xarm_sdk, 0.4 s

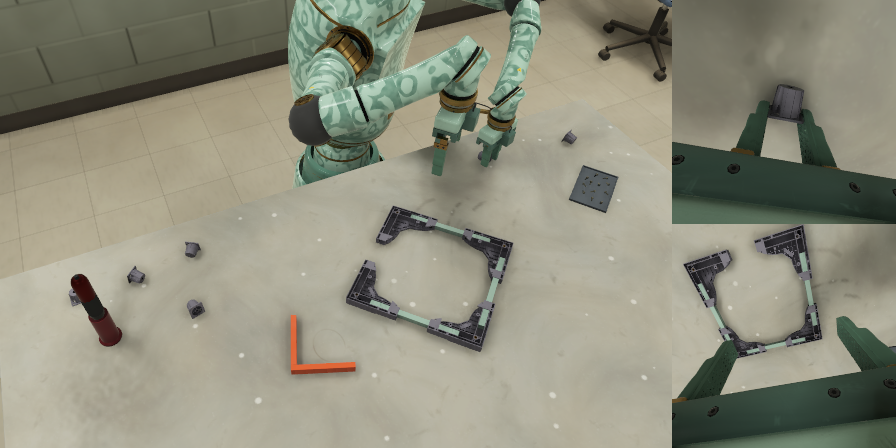R 415 -389 308, 0 0 -100, 0 100 0, 107. L 466 -37 22, -1 0 -100, 36 93 0, 32. Base. Camera 590 -1281 1086, -28 60 -75, 90 43 0
right.set_servo_cartesian([415.0, -388.7, 308.1, -179.9, -0.1, 180.0])
right.set_gripper_position(827)
left.set_servo_cartesian([466.0, -36.7, 21.7, -179.9, -0.3, 159.1])
left.set_gripper_position(245)
base.move(0.0, 0.0, 0.0)

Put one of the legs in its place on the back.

right.set_servo_cartesian([439.6, -336.0, 303.0, -182.7, 0.1, 180.0])
right.set_gripper_position(680)
left.set_servo_cartesian([468.6, -35.6, 57.0, -178.1, 0.2, 162.2])
left.set_gripper_position(169)
base.move(-0.1, -0.1, 0.0)
